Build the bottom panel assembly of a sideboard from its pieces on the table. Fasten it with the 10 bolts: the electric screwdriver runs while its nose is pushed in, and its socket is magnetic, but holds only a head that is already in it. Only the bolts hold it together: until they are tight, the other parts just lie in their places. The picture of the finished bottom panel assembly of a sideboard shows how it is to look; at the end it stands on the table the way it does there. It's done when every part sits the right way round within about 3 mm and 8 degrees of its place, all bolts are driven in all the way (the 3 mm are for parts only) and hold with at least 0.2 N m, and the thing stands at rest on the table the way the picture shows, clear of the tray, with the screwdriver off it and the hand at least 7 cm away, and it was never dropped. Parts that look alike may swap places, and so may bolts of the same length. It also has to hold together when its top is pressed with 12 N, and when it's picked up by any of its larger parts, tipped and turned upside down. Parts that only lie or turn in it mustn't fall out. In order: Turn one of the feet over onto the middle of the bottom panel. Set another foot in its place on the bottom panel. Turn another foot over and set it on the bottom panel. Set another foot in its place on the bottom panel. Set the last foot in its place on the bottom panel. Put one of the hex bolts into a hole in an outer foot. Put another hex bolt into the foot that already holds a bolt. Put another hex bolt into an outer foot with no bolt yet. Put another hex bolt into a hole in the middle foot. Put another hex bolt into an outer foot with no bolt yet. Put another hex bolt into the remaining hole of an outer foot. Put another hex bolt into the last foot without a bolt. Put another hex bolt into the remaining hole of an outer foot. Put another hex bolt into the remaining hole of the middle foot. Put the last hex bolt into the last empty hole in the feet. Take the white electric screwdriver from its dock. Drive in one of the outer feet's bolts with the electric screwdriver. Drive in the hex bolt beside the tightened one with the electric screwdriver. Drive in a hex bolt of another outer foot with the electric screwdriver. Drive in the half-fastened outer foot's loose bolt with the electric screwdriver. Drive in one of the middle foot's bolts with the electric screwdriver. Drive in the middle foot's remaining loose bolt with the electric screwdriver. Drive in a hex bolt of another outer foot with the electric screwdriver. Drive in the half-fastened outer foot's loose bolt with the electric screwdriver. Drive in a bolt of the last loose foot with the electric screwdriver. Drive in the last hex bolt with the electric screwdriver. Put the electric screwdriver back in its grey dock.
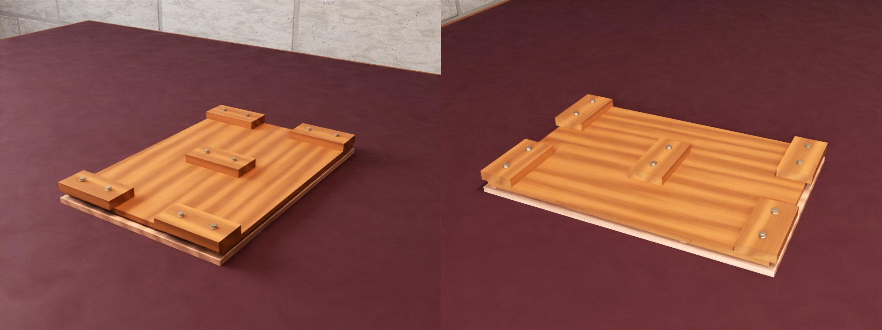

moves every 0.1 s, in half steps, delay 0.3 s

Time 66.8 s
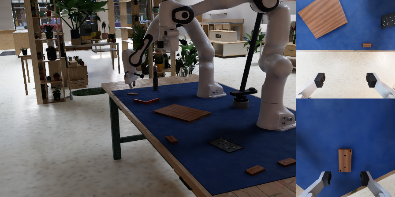C515 R468640848513599496471500404056e551514831 L528560665501600501532500405080e647492656

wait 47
R496504501499500497500
R491510501498500493500
R486520506496502486500
R481526507493502483500
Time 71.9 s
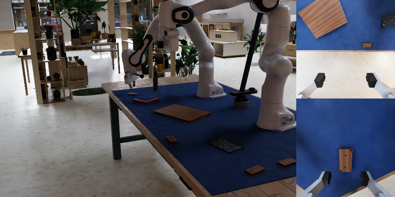C515 R468641848513599496471500404056e551514832 L528560665501600500532500405080e647492656

R479534508493500481500
R477536507493500481500
R482536505495500484500
R490532505497502491500
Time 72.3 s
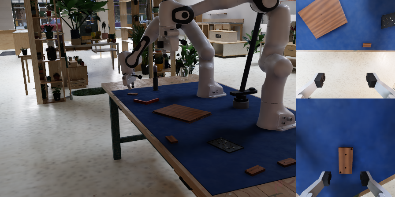C515 R466644849521597493470500404056e546520833 L528560665501600500532500405080e647492656

R496524501
R497518501500500500500
R498512499
R498506499
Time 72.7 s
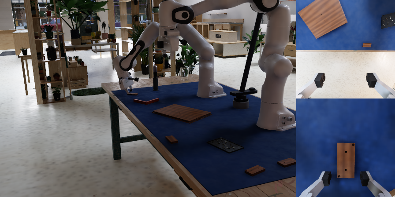C515 R462651850532594490470500404056e538530835 L528560665501600500532500405080e647492656

R500502500
R500500500500500500494
hold
R500500500
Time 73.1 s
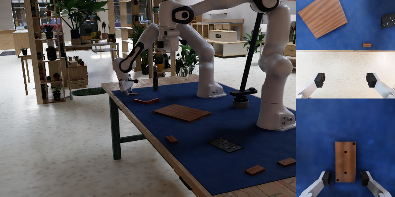C515 R461654850532594490470500404056e537532836 L528560665501600500532500405080e647492656

R500500500500500500494
hold
R500500500500500500494
hold
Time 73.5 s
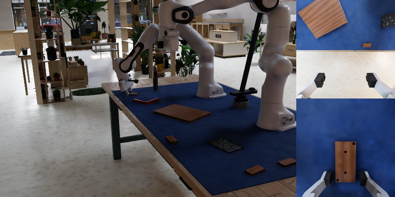C515 R461654850533594490470500404050e537532836 L528560665501600501532500405080e647492656

R500500500500500500494
hold
hold
hold
